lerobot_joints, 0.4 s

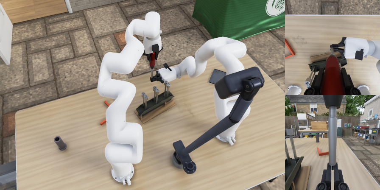R joints -4 37 10 117 91 83 -154, 531 -49 130, 1 100 1, 100 -1 0, 5. L joints 25 28 20 64 -9 90 43, 531 -35 333, -1 0 -100, 0 -100 0, 34. Camera -383 346 1256, 57 -19 -80, -35 -94 -2
{"right_j1.pos": -4.5, "right_j2.pos": 37.3, "right_j3.pos": 10.1, "right_j4.pos": 117.3, "right_j5.pos": 90.8, "right_j6.pos": 83.0, "right_j7.pos": -154.2, "right_grip.pos": 5, "left_j1.pos": 24.7, "left_j2.pos": 27.8, "left_j3.pos": 19.9, "left_j4.pos": 63.7, "left_j5.pos": -8.9, "left_j6.pos": 90.4, "left_j7.pos": 42.5, "left_grip.pos": 38}

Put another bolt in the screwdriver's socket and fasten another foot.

{"right_j1.pos": -4.5, "right_j2.pos": 37.2, "right_j3.pos": 10.1, "right_j4.pos": 117.3, "right_j5.pos": 90.8, "right_j6.pos": 83.1, "right_j7.pos": -154.2, "right_grip.pos": 6, "left_j1.pos": 24.5, "left_j2.pos": 26.5, "left_j3.pos": 20.0, "left_j4.pos": 63.9, "left_j5.pos": -8.5, "left_j6.pos": 91.4, "left_j7.pos": 42.4, "left_grip.pos": 0}
